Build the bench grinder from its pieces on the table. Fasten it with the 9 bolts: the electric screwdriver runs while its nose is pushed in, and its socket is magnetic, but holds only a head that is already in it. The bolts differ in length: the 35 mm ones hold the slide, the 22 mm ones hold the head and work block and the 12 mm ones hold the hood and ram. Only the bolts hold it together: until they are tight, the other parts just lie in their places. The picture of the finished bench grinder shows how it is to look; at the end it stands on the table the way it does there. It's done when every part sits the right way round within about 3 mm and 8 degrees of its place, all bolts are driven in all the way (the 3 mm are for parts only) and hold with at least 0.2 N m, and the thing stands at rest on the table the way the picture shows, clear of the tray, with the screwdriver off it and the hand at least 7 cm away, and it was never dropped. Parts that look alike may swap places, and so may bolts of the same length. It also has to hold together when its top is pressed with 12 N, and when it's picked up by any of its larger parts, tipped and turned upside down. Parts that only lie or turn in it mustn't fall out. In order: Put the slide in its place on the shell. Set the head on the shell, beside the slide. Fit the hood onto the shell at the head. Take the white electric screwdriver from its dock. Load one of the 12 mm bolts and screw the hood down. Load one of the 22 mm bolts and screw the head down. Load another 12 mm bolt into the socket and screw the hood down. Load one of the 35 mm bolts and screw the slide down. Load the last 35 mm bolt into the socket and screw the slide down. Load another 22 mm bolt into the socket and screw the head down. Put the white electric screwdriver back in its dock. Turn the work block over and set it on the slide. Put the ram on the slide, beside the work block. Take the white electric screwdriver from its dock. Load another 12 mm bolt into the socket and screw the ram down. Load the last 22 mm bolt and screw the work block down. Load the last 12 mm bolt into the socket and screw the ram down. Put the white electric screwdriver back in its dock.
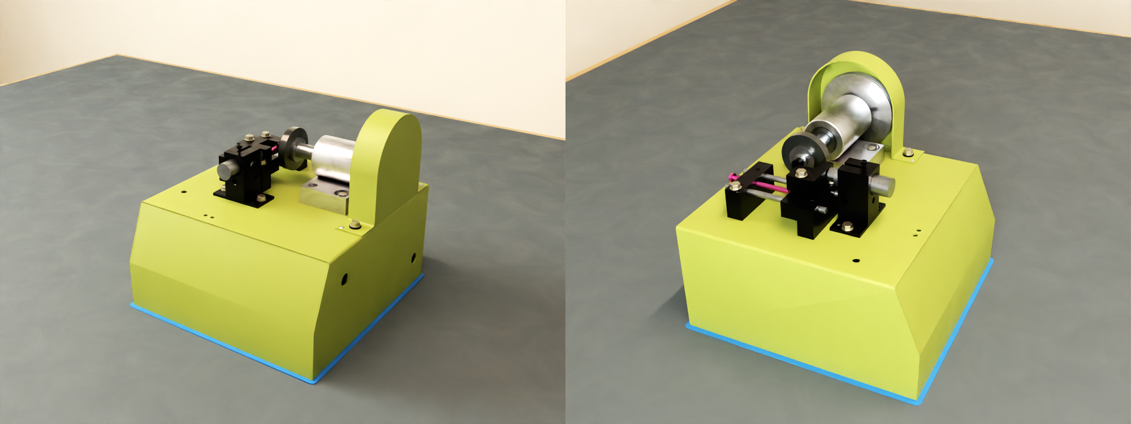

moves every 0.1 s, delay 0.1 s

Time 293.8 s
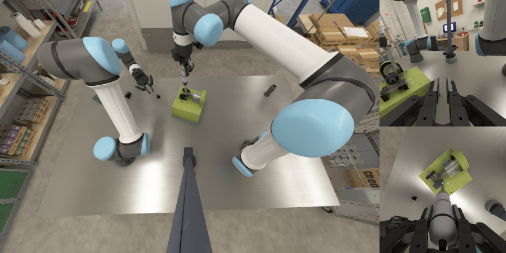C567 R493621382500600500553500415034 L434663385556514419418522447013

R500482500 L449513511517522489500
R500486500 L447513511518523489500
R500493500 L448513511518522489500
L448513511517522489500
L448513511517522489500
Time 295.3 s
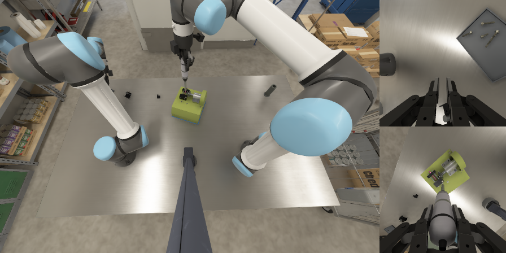C567 R493614382500600500553500415034 L349684404492582444472552581013

L450513514519521489500
L453514512518520491500
L458516510516518492500
L468520508513514493500
L479523506509509495500
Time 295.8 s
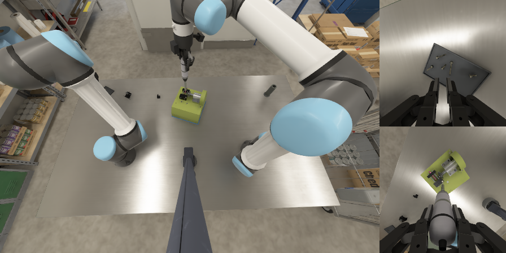C567 R493614382500600500553500415034 L324692411494596473512527595013

L489521504505505498500
L497517502
L500509501
L500504500
L500500500
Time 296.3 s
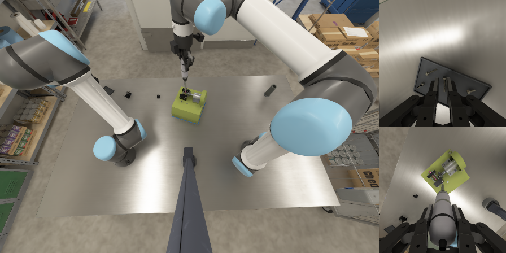C567 R493614382500600500553500415034 L320701412496598479519521596013

hold
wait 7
L500502500
L500505500
L500506500
L500504500
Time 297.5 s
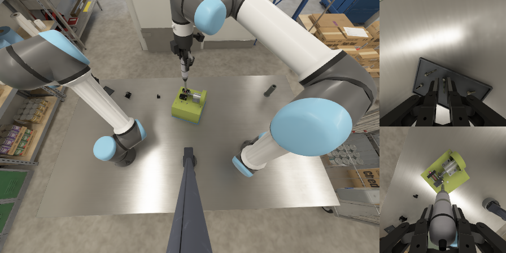C567 R493614382500600500553500415034 L320702412496598479519521596013

L500503500
L500503500
L500503500
L500503500
L500504500
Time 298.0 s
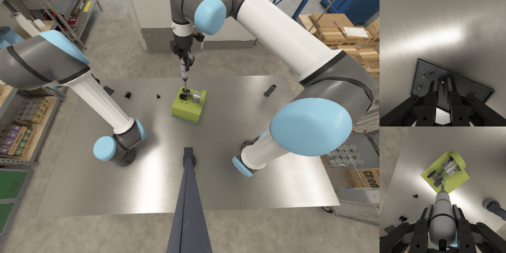C567 R493614382500600500553500415034 L320704412496598479519521596013

L500504500
hold
L500500500
hold
L500500500
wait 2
L500500500500500500495
hold
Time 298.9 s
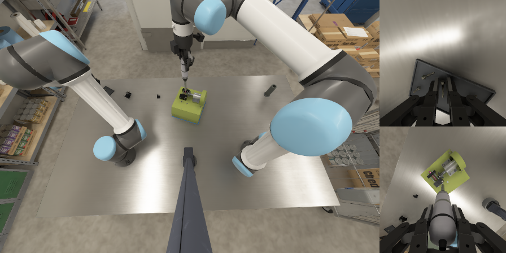C567 R493614382500600500553500415034 L320705412496598480519521596008

L500500500500500500497
hold
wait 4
L501499500
L504494502
L507492503
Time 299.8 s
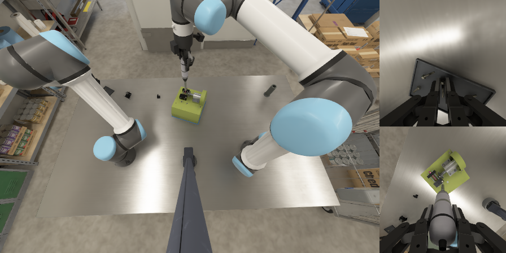C567 R493614382500600500553500415034 L320704412496598479519521596008

L506500502
L504507501
L502506500
hold
L500500500
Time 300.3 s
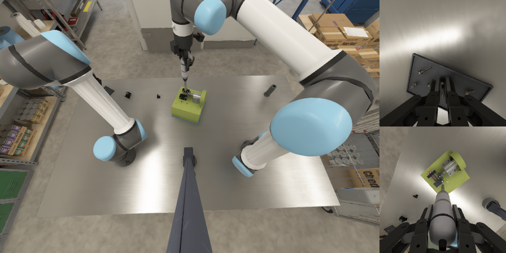C567 R493614382500600500553500415034 L323705413496598480519521596008

hold
hold
L500500500500500500507
hold
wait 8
L501494500502500500500
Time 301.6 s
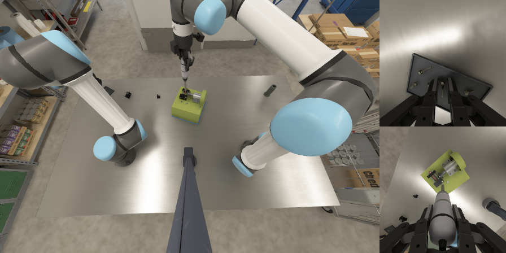C567 R493614382500600500553500415034 L323705413496598480519521596015

L502488499504500499500
L505489498508500499500
L508497497512500498494
L507501497512500498500
L505502498509500498500
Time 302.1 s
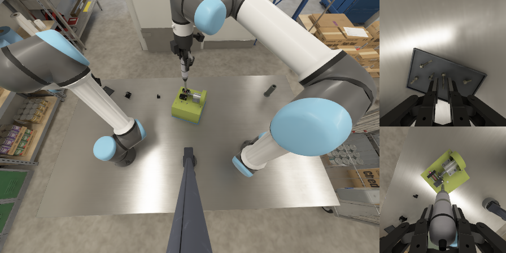C567 R493614382500600500552500415034 L325701412498600493519507598009

L503501499506500498500
hold
L500500500
hold
hold
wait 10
